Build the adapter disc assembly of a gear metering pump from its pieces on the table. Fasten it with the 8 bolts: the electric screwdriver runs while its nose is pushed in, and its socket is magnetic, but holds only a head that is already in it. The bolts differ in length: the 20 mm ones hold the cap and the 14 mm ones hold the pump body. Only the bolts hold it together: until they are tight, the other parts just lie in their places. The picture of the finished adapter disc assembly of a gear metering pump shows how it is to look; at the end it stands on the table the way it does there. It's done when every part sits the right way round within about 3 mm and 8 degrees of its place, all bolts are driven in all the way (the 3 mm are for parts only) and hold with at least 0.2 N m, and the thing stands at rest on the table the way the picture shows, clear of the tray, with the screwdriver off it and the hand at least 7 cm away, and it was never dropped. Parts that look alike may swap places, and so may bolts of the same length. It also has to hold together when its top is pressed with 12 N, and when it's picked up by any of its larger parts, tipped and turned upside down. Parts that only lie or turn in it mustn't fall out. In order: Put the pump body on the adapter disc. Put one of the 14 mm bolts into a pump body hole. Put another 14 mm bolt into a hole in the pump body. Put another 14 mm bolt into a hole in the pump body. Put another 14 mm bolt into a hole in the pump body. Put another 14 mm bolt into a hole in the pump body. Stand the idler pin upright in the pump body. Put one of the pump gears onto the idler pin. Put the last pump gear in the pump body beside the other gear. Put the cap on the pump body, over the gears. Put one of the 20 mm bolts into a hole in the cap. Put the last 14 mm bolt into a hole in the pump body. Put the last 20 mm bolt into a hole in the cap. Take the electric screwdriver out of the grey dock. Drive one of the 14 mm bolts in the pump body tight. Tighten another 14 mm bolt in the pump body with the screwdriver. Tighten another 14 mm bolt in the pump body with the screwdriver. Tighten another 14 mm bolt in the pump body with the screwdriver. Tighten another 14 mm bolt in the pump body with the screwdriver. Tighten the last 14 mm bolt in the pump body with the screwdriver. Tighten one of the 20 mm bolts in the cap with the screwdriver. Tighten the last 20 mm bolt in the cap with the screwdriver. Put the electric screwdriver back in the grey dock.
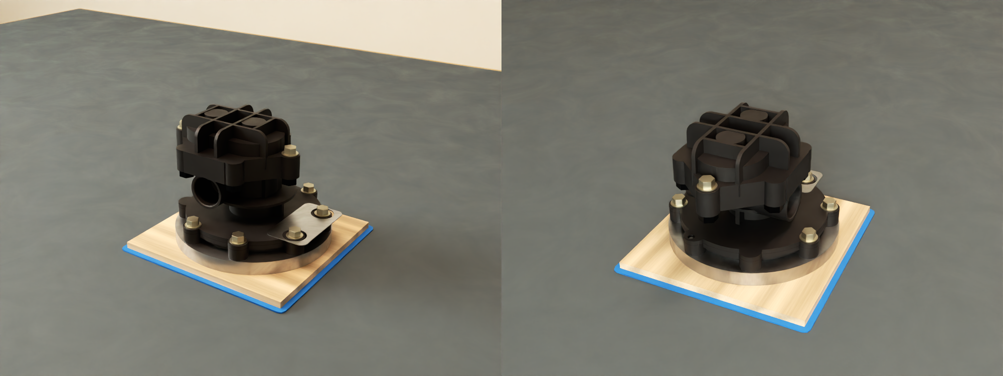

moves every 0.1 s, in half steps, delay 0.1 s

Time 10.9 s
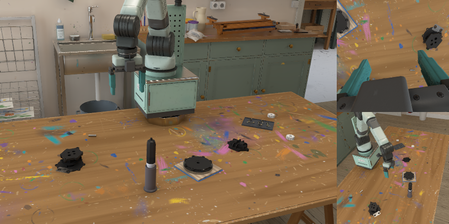C523 R465616567500600500407500464094e482518637

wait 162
R496498500500502500500
R488500500500504500500
R474510500500508500500
R462522500500512500500
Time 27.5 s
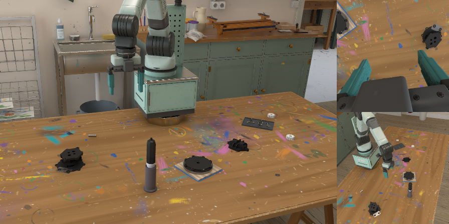C523 R461617567500600500405500469094e481519637

R444536499500518500500
R434550501500522500500
R428562501500526500500
R424568499500526500500
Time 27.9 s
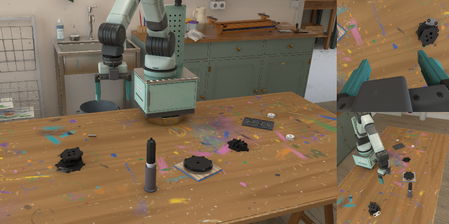C523 R449626567500600500402500483094e475524631

R420576501500526500500
R424578505500526500500
R426576507498524502500
R428574507498524502500
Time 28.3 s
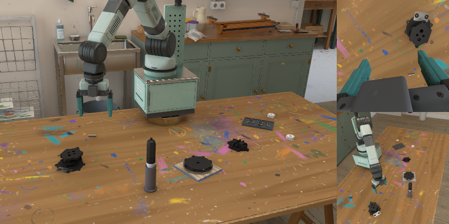C523 R430645568500600500400500504094e465533622

R426576507500524500500
R428576505500522500500
R438576505500520500500
R452570506498516500500
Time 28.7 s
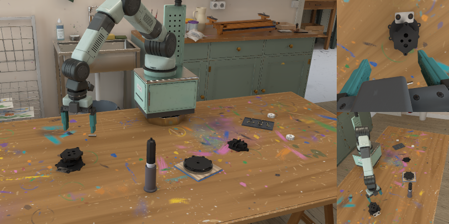C523 R417660569500600500402500519094e455546616

R462562506498512502500
R474550506500508502500
R488530502
R496518502
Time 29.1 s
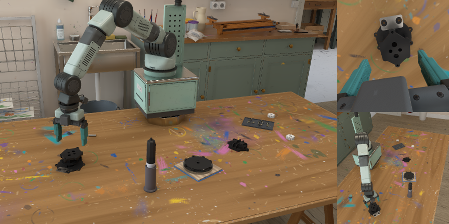C523 R411671570500600500403500525094e450554614

R498506498
R500502500
hold
hold
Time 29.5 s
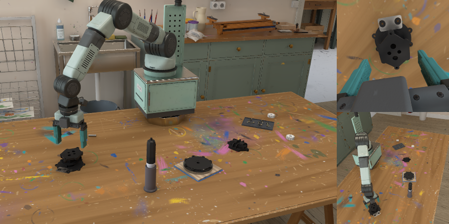C523 R411671570500600500403500525094e449555613

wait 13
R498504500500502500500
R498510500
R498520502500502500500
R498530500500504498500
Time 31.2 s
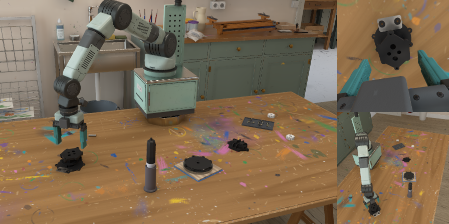C523 R411673570500600500403500526094e449556613

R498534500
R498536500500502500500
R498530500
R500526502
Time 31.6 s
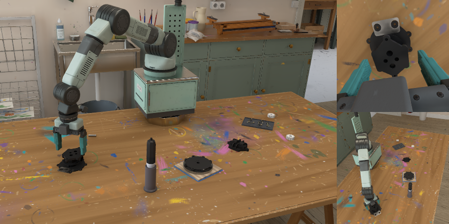C523 R410681570500600500404500528094e447562611

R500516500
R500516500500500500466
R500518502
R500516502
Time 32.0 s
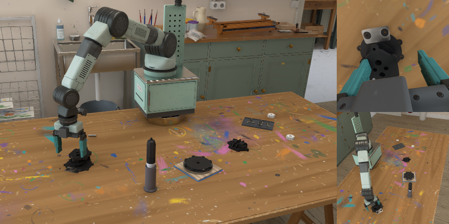C523 R411682570503600499404503527092e445562612

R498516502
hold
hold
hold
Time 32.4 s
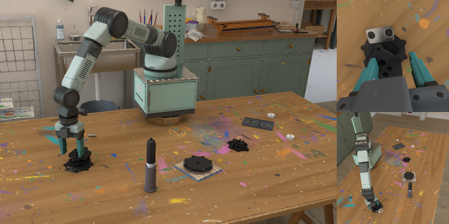C523 R412682570504600499404504527062e445562612

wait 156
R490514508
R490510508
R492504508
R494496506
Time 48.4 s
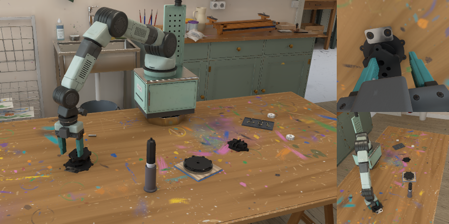C523 R411681570503600499404503528061e446562612

R500486504502500504507
R506472500500500504500
R510466500500500502519
R516468502
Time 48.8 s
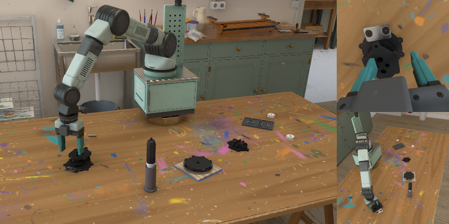C523 R411677571500600499404500528074e448558612

R520472502500502502510
R524478502502502504500
R524486502502502506503
R518494502
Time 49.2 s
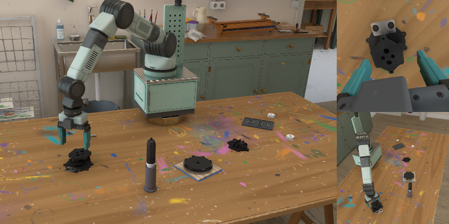C523 R416672571498600500404498529094e454553612

R510498502500502502500
R506500500
hold
hold
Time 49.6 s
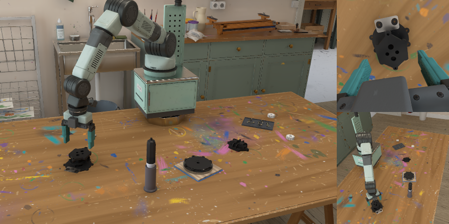C523 R418672571497600500405497530094e455552612

hold
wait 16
R500508500
R500520500500500498500
R502532500500500496500
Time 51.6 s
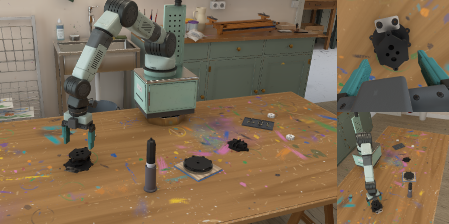C523 R418674571497600501405497530094e454553612

R502540500500500496500
R500540502
R498532502
R500522500
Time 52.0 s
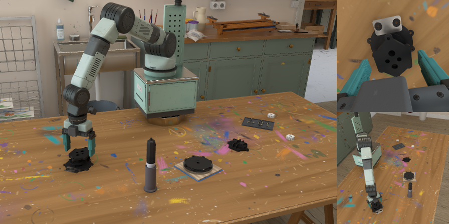C523 R418682572499600501405499530094e451559610

R500512500
R500506500
hold
hold
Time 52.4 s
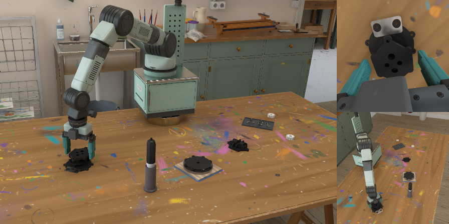C523 R418684572499600501405499530094e451560609

R500500500500500498466
hold
R500500500500500500500
hold
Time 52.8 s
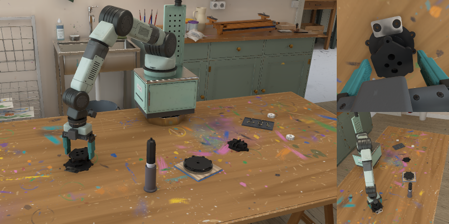C523 R418684572500600501405500530074e451560609

hold
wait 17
R500496500
R500490500
R502482498500502500500
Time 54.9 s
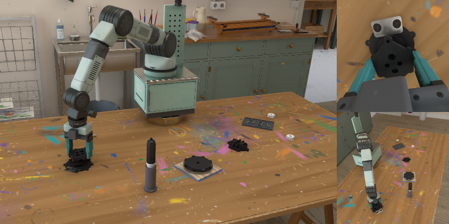C523 R418683572500600501405500530074e451560610

R506470498500504500500
R516462496500508500500
R530456490500518500500
R552458487500528500500
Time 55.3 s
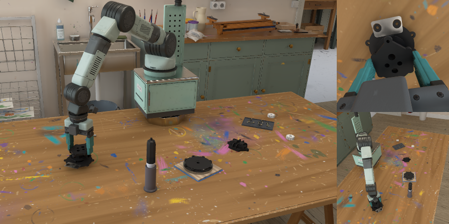C523 R421677571500600500406500535074e455554611

R572464483500540500500
R590470481500548500500
R598474479500552500500
R600478479500552500500
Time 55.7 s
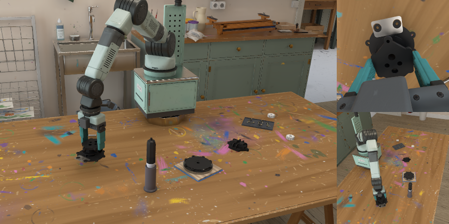C523 R438669567500600500422500562074e472547609

R602482481500552500500
R606484485500554500500
R608484489500554500500
R604484491500554498500
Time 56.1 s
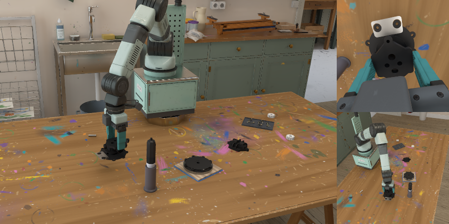C523 R460665563500600500453500588074e491544608

R606486491500556498500
R604490493500554500500
R604494499500554500500
R606498503500554500500
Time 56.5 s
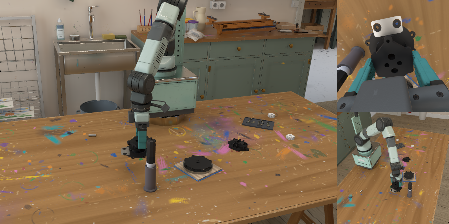C523 R486663562500600500498500600074e509543611

R610500505500556500500
R608502507500556500500
R606506511500556500500
R604510513500556500500
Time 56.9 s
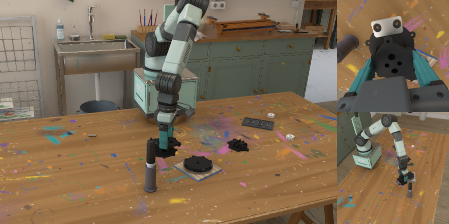C523 R507663563500600500534500594074e528545617

R600514511500554500500
R594520511500550500500
R580528511500542500500
R558534511500530500500
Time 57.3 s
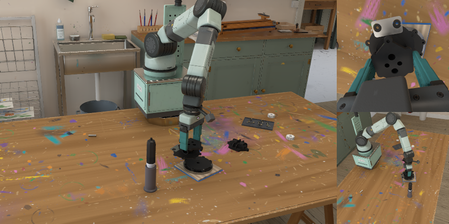C523 R530668566500600500570500572074e543551622

R534534504500520498500
R516528500500510498500
R506520500
R502512500
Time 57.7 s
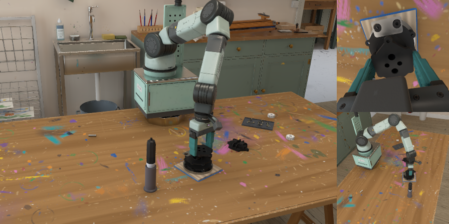C523 R535674567501600500576499565074e546556622

R500506500
hold
hold
hold
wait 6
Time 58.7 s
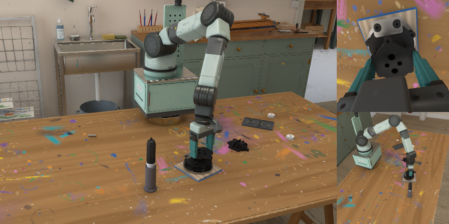C523 R535675567501600500576499565074e546556621

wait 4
R500500500
R500502500
R500506500
R500508500
R500506500
R500504498
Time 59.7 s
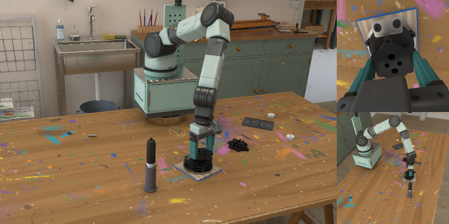C523 R535676567501600500576499565074e546557621

R500506498
R500506500
R500504502
hold
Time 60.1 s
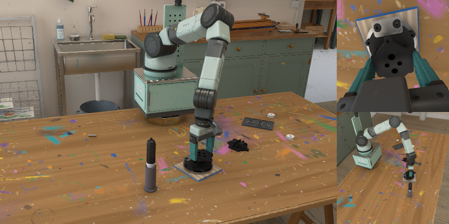C523 R535677567501600500576499565074e546558620

hold
R500502500500502500500
hold
hold
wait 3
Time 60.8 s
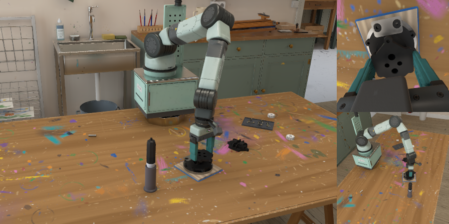C523 R535678567501600500576500565074e546558620

hold
hold
hold
hold
hold
hold
hold
R500502500500500500500
R500500500
hold
hold
hold
hold
R500502500
R500504500
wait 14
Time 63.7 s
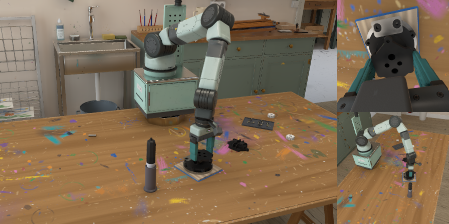C523 R535678567501600500576500565074e546558620

hold
hold
hold
hold
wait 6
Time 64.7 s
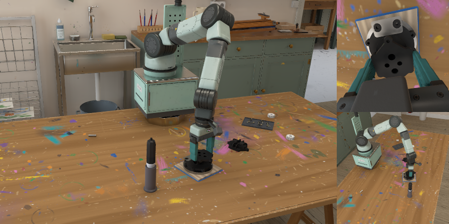C523 R535678567501600500576500565074e546558620

hold
hold
hold
hold
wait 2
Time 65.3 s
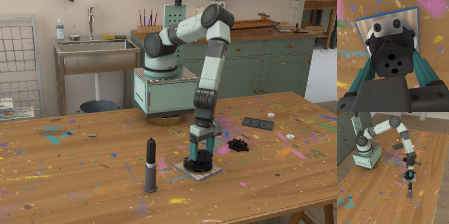C523 R535678567500600500576500565074e546558620

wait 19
R500504502500500500515
hold
hold
R500504500
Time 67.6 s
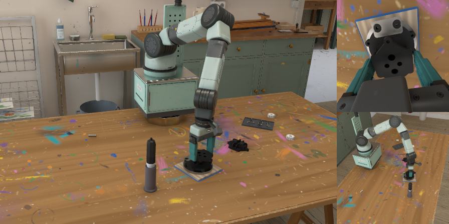C523 R535678567500600500576500565089e546559620

hold
hold
R500498500
R500492500
R500484500
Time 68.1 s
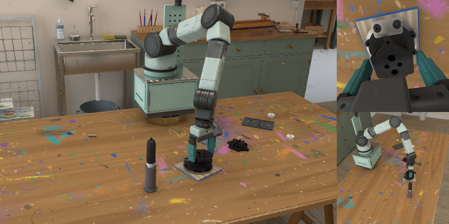C523 R535678567501600500576500565089e546558620

R502472500
R504462502500496500500
R514456508500486498500
R526454520500476498500
